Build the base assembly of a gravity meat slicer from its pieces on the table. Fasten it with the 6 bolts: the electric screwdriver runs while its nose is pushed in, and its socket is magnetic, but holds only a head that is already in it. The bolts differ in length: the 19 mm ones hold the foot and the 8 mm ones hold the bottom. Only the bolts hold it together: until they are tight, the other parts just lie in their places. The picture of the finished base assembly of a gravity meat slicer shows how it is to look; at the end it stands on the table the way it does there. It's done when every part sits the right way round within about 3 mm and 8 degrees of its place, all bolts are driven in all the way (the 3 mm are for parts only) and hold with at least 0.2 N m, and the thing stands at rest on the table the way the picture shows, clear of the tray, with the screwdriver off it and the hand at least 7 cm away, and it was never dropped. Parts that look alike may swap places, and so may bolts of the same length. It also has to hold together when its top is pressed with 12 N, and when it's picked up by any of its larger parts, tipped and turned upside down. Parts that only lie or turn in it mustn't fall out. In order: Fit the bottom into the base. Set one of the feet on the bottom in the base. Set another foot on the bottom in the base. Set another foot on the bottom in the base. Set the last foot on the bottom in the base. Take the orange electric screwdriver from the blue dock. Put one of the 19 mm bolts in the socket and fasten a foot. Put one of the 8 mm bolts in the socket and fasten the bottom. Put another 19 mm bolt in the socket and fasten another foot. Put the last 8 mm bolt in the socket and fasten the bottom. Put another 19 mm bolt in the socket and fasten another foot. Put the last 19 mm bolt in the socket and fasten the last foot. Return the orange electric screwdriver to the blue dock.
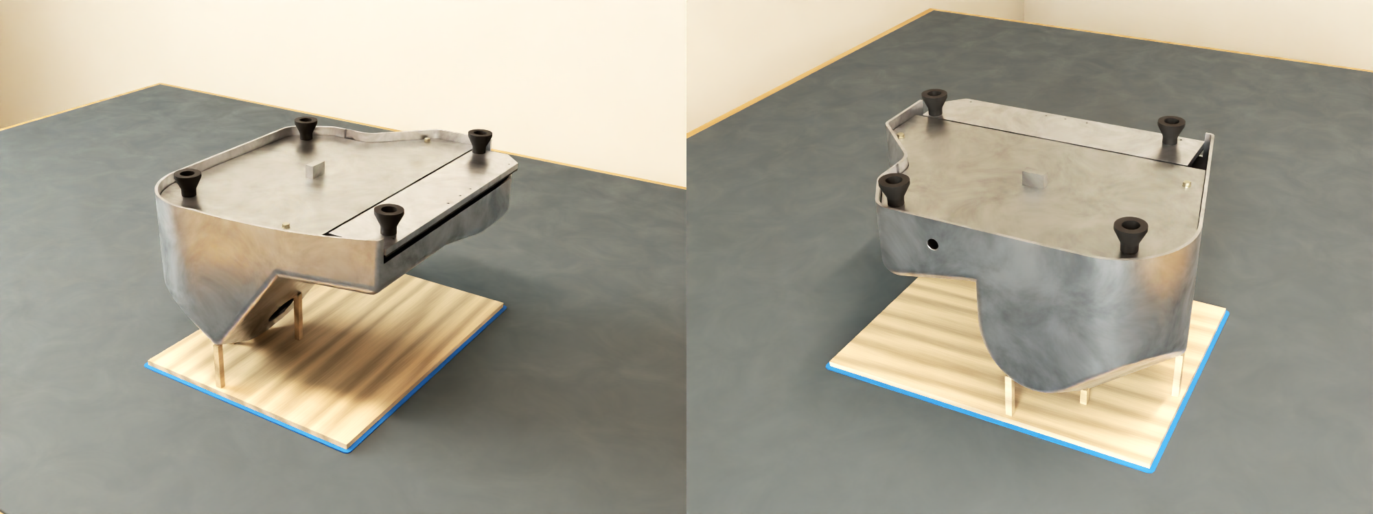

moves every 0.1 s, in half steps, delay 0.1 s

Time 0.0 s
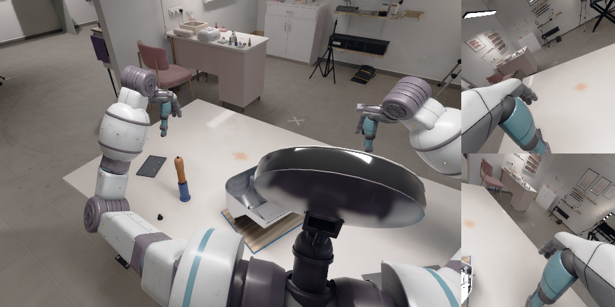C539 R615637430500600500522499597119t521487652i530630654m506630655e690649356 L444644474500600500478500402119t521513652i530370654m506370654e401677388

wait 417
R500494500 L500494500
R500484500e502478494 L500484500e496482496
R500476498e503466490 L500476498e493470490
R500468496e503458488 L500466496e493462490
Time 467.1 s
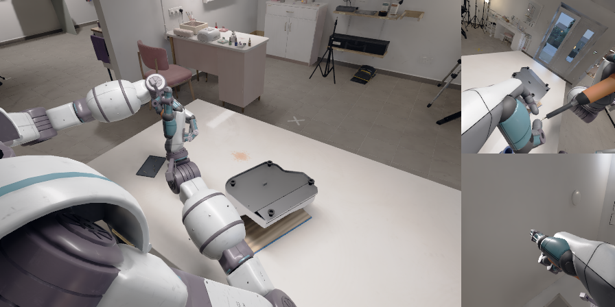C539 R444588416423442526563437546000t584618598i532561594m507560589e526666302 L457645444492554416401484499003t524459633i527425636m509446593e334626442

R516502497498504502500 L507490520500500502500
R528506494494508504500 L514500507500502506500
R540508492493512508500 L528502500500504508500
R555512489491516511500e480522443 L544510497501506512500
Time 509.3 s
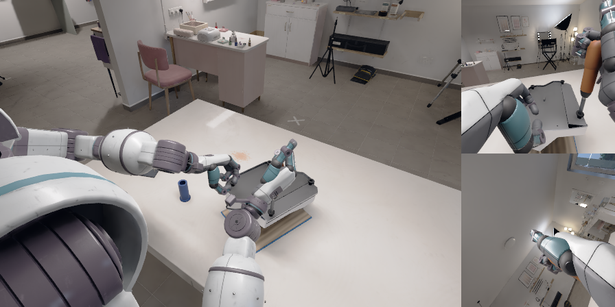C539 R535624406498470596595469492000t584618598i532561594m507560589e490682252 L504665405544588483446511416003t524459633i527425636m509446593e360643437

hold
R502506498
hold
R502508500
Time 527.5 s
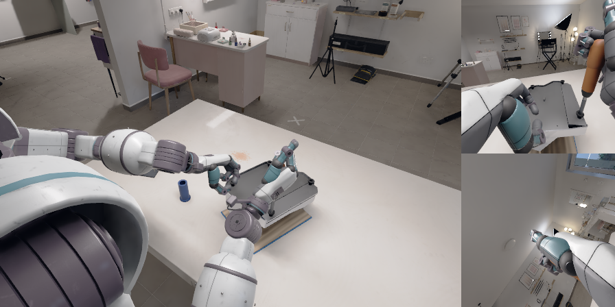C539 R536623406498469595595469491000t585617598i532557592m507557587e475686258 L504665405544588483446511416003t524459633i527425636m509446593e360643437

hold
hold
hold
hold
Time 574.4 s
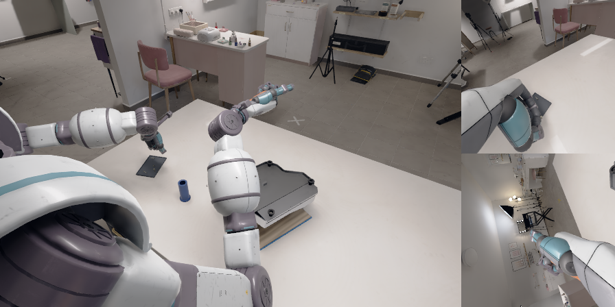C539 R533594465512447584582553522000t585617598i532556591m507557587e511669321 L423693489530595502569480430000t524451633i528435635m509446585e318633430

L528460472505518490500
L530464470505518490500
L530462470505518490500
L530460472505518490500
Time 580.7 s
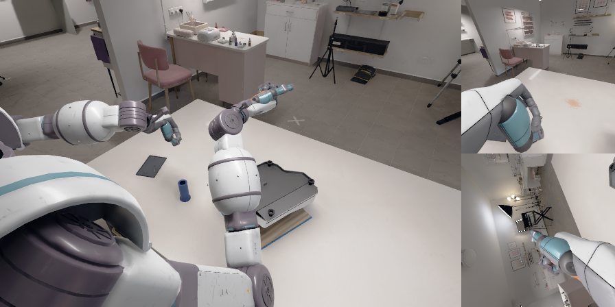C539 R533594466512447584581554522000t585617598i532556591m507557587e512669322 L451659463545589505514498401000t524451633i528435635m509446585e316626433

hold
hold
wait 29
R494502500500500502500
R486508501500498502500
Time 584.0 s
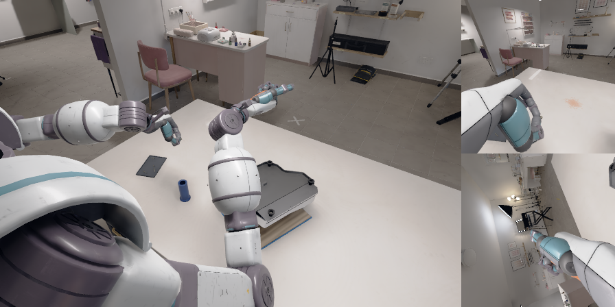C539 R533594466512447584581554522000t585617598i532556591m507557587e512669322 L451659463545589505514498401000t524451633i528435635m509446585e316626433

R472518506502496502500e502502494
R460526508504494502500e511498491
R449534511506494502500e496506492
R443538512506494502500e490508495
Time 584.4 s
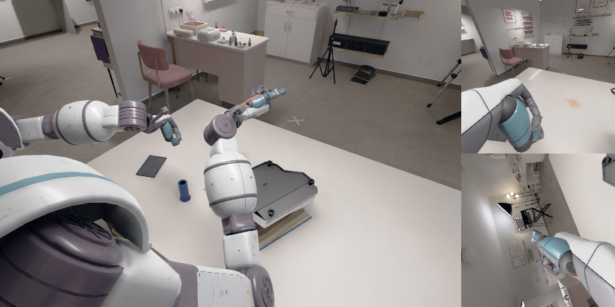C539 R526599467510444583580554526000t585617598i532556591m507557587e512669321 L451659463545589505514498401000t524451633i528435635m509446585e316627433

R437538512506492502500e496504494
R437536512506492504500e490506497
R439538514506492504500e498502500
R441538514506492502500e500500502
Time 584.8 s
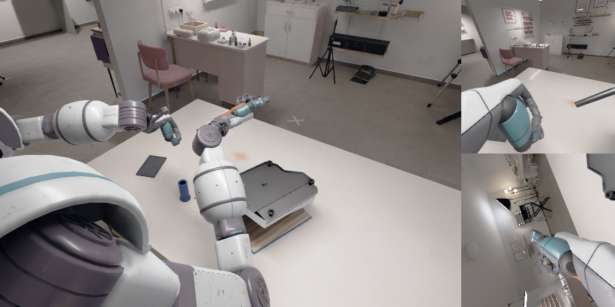C539 R512607469507440580578553534000t585617598i532556591m507557587e509671320 L451658463545589505514498401000t524451633i528435635m509446585e316626433

R449534513504492502500
R455528511502494502500
R462524508500496500500
R472516504500498500500
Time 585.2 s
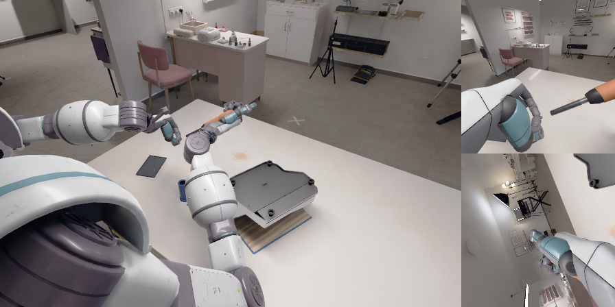C539 R501614472503437578576552539000t585617598i532556591m507557587e506672320 L452659463545589505514498401000t524451633i528435635m509446585e316626433

R484508503500498502500
R492504502
L500498498
R500500500
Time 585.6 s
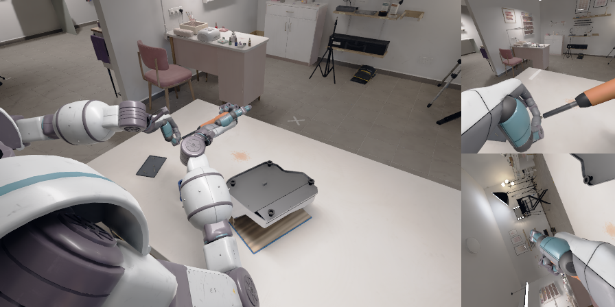C539 R498616473502437577575552540000t585617598i532556591m507557587e503674320 L451658463545589505514498401000t524451633i528435635m509446585e316626433

hold
hold
hold
hold
hold
L500500500
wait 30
L502498500500498500500
L502498498500496500500
L504498498500496500500
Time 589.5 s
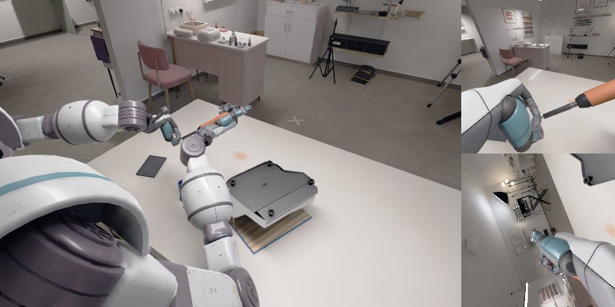C539 R498616472502437577576552540000t585617598i532556591m507557587e503674320 L452658463545589505515498401000t524451633i528435635m509446585e317627433

hold
L502498500500498500500
L502498500
hold
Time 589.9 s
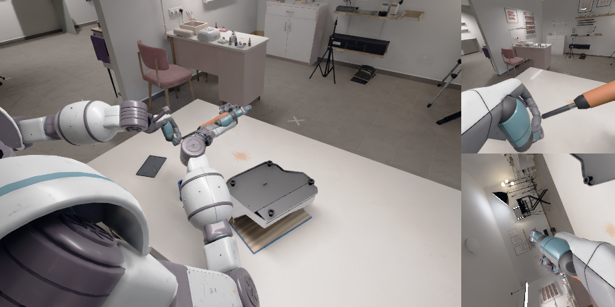C539 R498616472502437577575552540000t585617598i532556591m507557587e503674320 L452658462545589506517498401000t524451633i528435635m509446585e318628433

L502500500
L502498498
L502498498
L502498500
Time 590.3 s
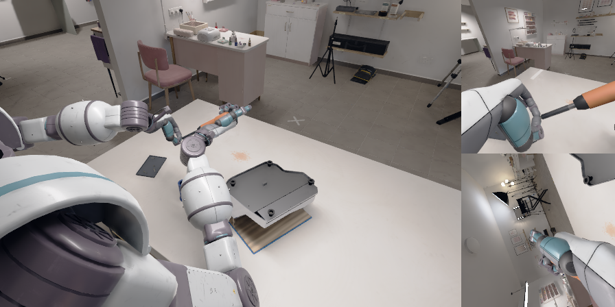C539 R498616472502437577575552540000t585617598i532556591m507557587e503674320 L453658462545589506517498402000t524451633i528435635m509446585e319628433

L502498500
L502498500
hold
hold
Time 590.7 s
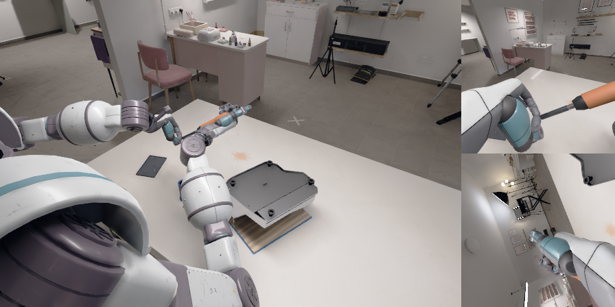C539 R498616472502437577575552540000t585617598i532556591m507557587e503674320 L453657462545589506517498402000t524451633i528435635m509446585e319628433

hold
hold
hold
hold
Lt501498499
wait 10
Lm500500501
L498502498
L496504498
L492504498m500500501
L492504500t500499499
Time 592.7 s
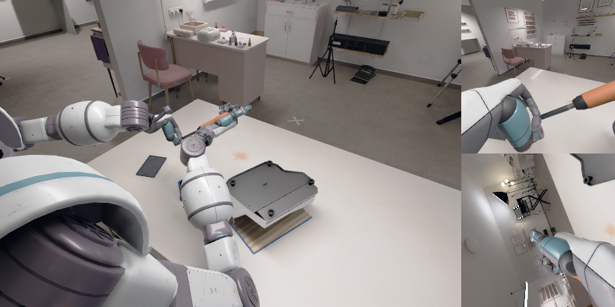C539 R498616472502437577575552540000t585617598i532556591m507557587e503674320 L453658462545589506517498401000t524451633i528435635m509446586e319628433

L492504500t500499500m500500501
L494506500m500500501
L496504498
hold
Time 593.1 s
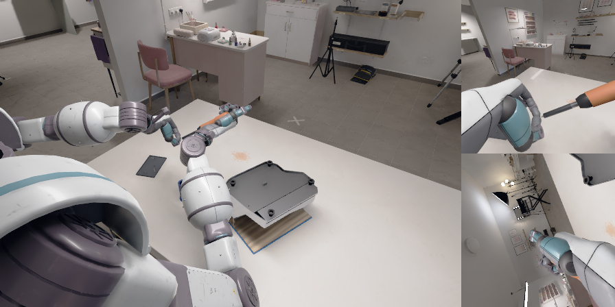C539 R498616472502437577575552540000t585617598i532556591m507557587e503674320 L451659462545589506517498401000t525451633i528435635m509446587e317628432

hold
Lm500500501
hold
hold
hold
L500500500
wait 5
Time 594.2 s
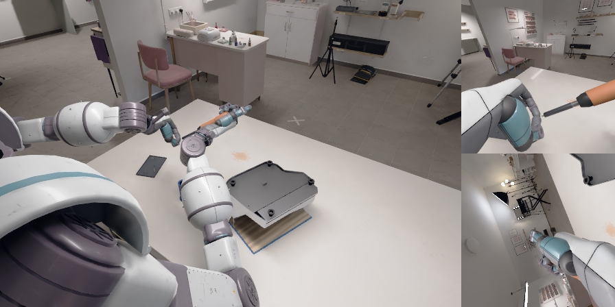C539 R498616472502437577575552540000t585617598i532556591m507557587e503674320 L451659462545589506517498401000t525450633i528435635m509446588e317628432

hold
hold
hold
hold
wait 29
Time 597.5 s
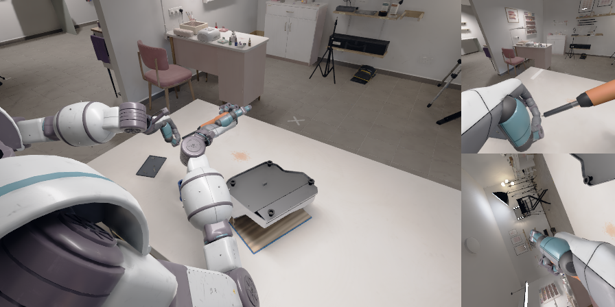C539 R498616472502437577576552540000t585617598i532556591m507557587e503674320 L451659462545589506517498401000t525450633i528435635m509446588e317628432

hold
hold
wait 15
Lt500500499i500499500
Lt500504500i500495500m500500503
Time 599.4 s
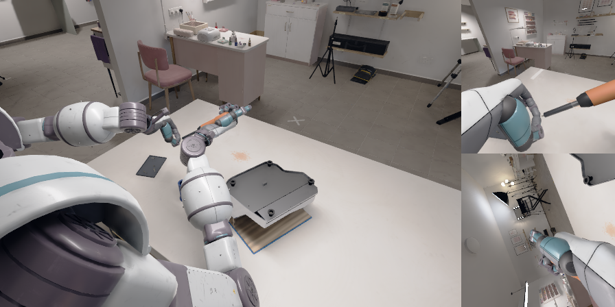C539 R498616472502437577575552540000t585617598i532556591m507557587e503674320 L451659462545589506517498401000t525450633i528435635m509446588e317628432

Lt500507500i499491500
Lt500508500i499491500m500500504
hold
hold
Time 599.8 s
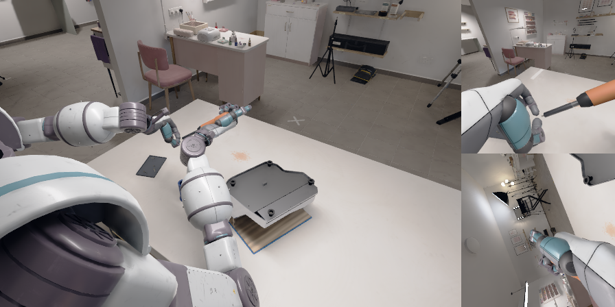C539 R498616472502437577576552540000t585617598i532556591m507557587e503674320 L451659462545589506517498401001t524458633i527426635m509446592e317628432

hold
hold
L496492500
L492482498
L484470497
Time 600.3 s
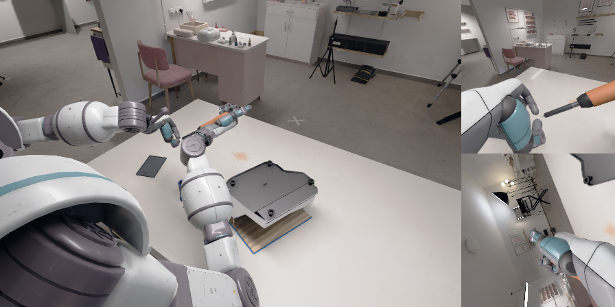C539 R498616473502437577575552540000t585617598i532556591m507557587e503674320 L450658462545589506517498402003t524459633i527425635m509446592e317627432

L480460497
R504496498498500498500 L484462497
R514494495498502494500 L492474498500502502500
R530492492497502488500 L506482498502506506500
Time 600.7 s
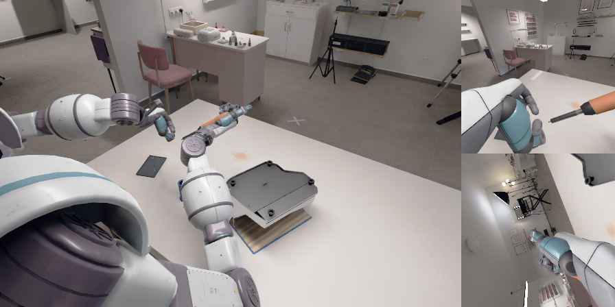C539 R499616472501437578576551540000t585617598i532556591m507557587e503674320 L447650462545589506517498401003t524459633i527425635m509446592e314623433

R543490487497500482500e553482479 L520478499503510510500
R561486480496500474500 L538472500505516514500
R574486473496500466500 L552466499507520520500e566498536
R588486468496498460500 L568470496509526523500
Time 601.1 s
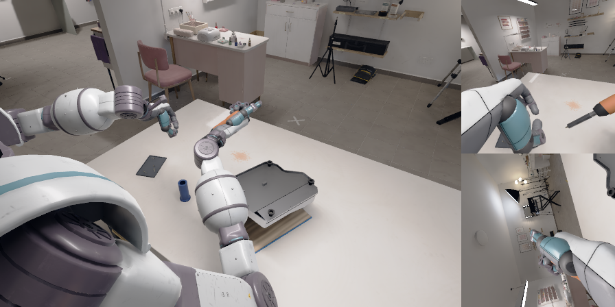C539 R507614470494438578583541539000t585617598i532556591m507557587e513670316 L451646462539592505510501400003t524459633i527425635m509446592e319623436

R598482464495498456500e600450436 L580472493512532527500
R604488462495496454500 L591488486510536529500
R604492462495494452500e590442428 L597496484510538529500
R602496462495490452500 L601506480510538529500
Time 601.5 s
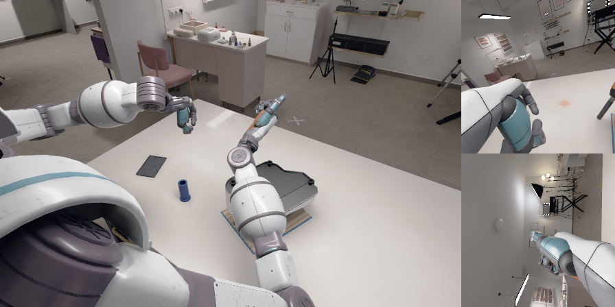C539 R528611462471447580591510539000t585617598i532556591m507557587e532661303 L469642460519598505482508402003t524459633i527425635m509446592e340623445

R600502462493490452500e582426439 L601516474510538527500e610492523
R590510466493490456500 L600528468510540525500
R578514473496490462500 L600532468509540521500
R563522480496490470500 L600536466509538519500e594496502
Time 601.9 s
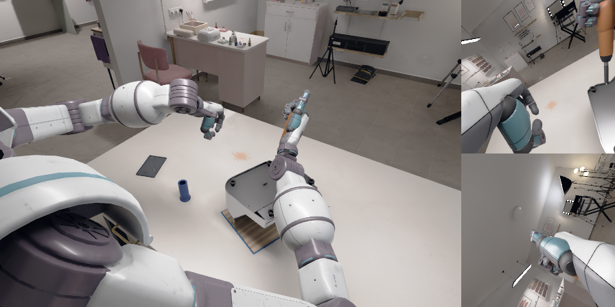C539 R548613454451462578587481545000t585617598i532556590m507557587e550646290 L490646454500600510453508412003t524459633i527425635m509446592e365622450

R547526485495492476500 L598536466509538517500
R529524490495494484500 L596532464507538516500
R516522493497496490500 L596532462507538514500e584494491
R506516498 L590530462507536512500
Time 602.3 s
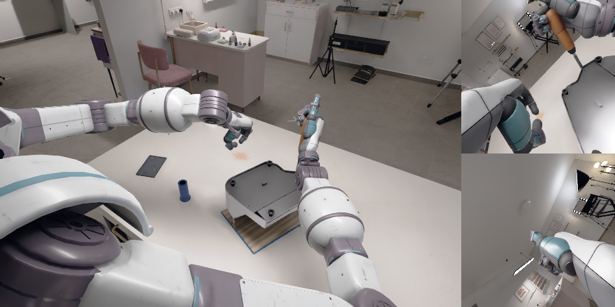C539 R556619451442472576581469550000t585617598i532556590m507557587e560632287 L511653447489598517429504430003t524459633i527425635m509446592e386621450

R500512500498500496500 L582526465505532510500
R498506500 L568524470504528506500
L555518477504522504500e542492491
L539514484502516504500
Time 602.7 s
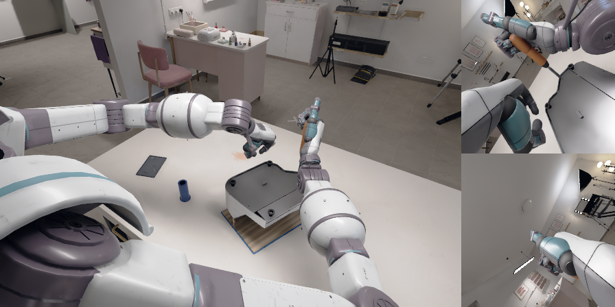C539 R557622451441473576580468550000t585617598i532556590m507557587e560632288 L528659440485596525415500448003t524459633i527425635m509446592e402620447

L527510488500512502500
L516508493500508500500
hold
hold
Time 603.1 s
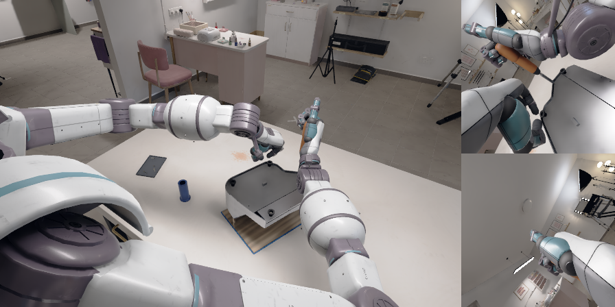C539 R557622451441473576580468550000t585617598i532556590m507557587e560632288 L534661438485595527411499455003t524459633i527425635m509446592e408618446

hold
hold
hold
hold
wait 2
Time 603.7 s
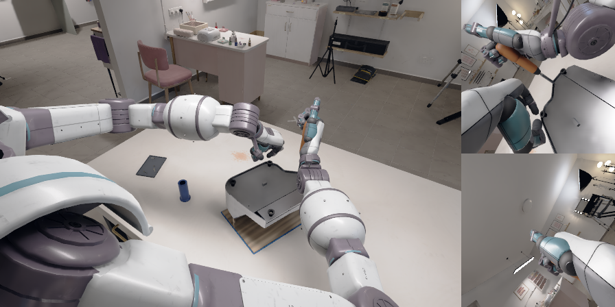C539 R557622451441473576580468550000t585617598i532556590m507557587e560632288 L533661439486595527411499455003t524459633i527425635m509446592e408619446

hold
Re486522499
Re474540498
Re472544498
Re474540498
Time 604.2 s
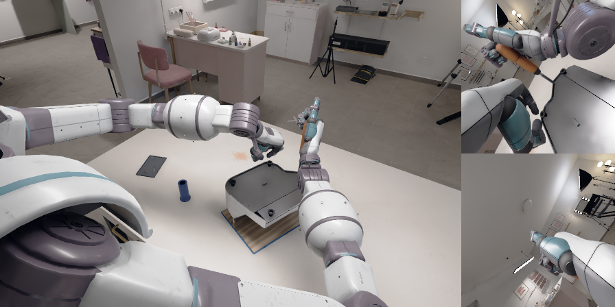C539 R556622451441473576580468551000t585617598i532556590m507557587e557636287 L533661439486595527411499455003t524459633i527425635m509446592e407618446

Re472540500
Re476532501
hold
hold
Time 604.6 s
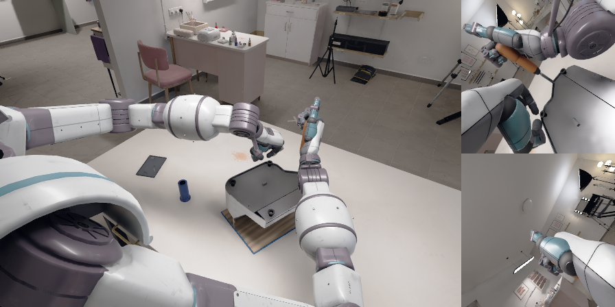C539 R557622451441473576580468551000t585617598i532556590m507557587e552644287 L533661439486595527411499455003t524459633i527425635m509446592e408619446

hold
hold
hold
hold
hold
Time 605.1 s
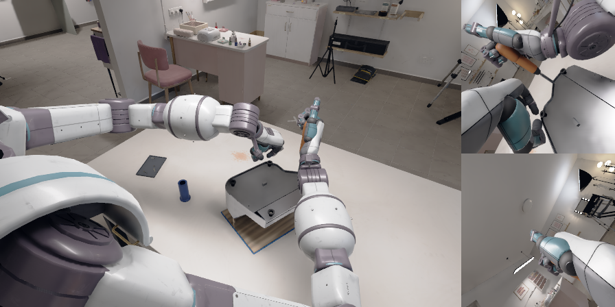C539 R557622451441473576580468550000t585617598i532556590m507557587e551645287 L533661439486595527411499455003t524459633i527425635m509446592e408619446

hold
hold
hold
hold
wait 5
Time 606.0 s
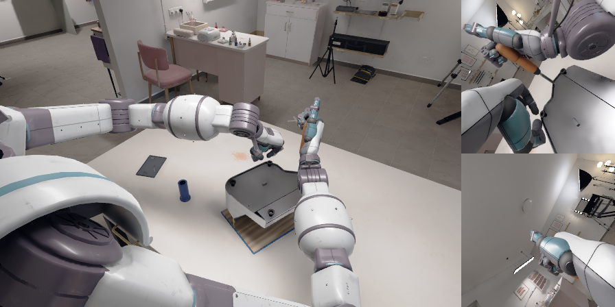C539 R557622451441473576580468550000t585617598i532556590m507557587e551645287 L533661439486595527411499455003t524459633i527425635m509446592e408619446

hold
hold
hold
hold
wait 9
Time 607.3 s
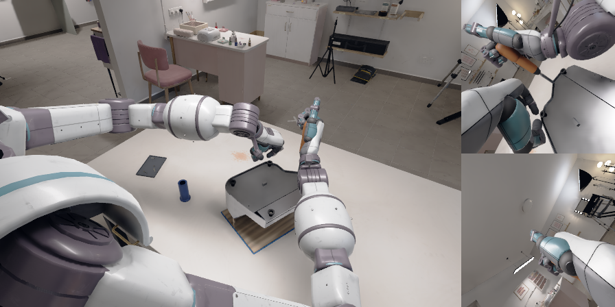C539 R557622451441473576580468550000t585617598i532556590m507557587e551645287 L533661439486595527411499455003t524459633i527425635m509446592e408619446

hold
hold
hold
hold
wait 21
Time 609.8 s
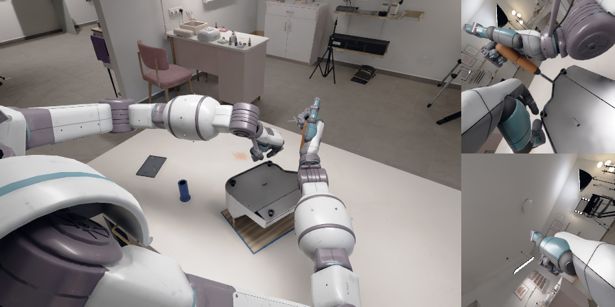C539 R557622451441473576580468550000t585617598i532556590m507557587e551645287 L533661439486595527411499455003t524459633i527425635m509446592e408619446

hold
hold
hold
hold
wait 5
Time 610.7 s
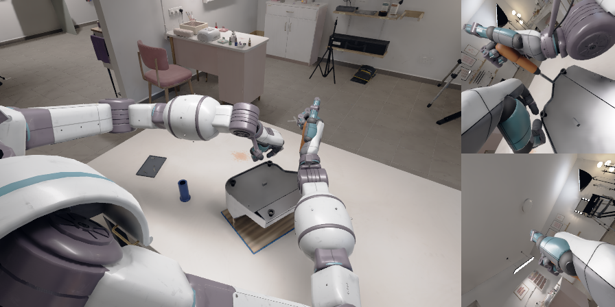C539 R557622451441473576580468550000t585617598i532556590m507557587e551645287 L533661439486595527411499455003t524459633i527425635m509446592e408619446

hold
hold
hold
hold
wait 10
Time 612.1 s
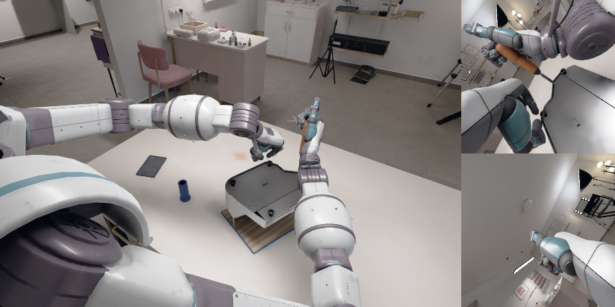C539 R557622451441473576580468550000t585617598i532556590m507557587e551645287 L533661439486595527411499455003t524459633i527425635m509446592e408619446

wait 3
L500500500
R500500500500500498500 L504502504498502500500
R500502500 L509506511494506500500
R502504500502500496500 L515512523490514503500
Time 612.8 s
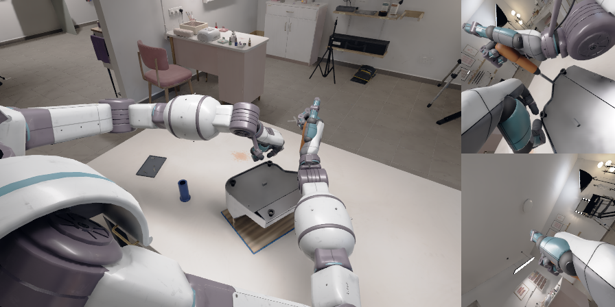C539 R557622451441473576580467550000t585617598i532556590m507557587e551645287 L534661439486596526410498456003t524459633i527425635m509446592e408619446

R502504500 L522518535488518503500
R500502502 L531522548484524503500
L538526556480530505500
L544530565476536505500
